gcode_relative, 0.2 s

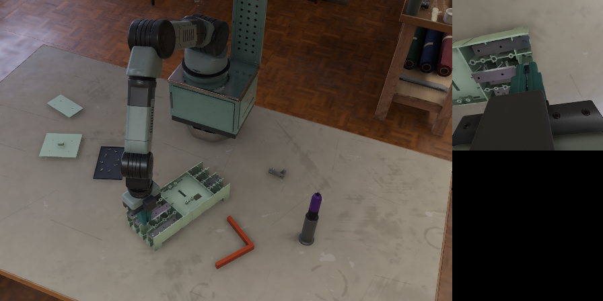R 555 19 110, 1 2 -100, 91 -41 0, 7. Camera 1344 531 1347, -66 -23 -72, -37 93 4

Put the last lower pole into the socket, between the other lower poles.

G91 G1 X0.3 Y-0.4 Z-13.2 A3.2 B-0.9 C-0.2 S0.2
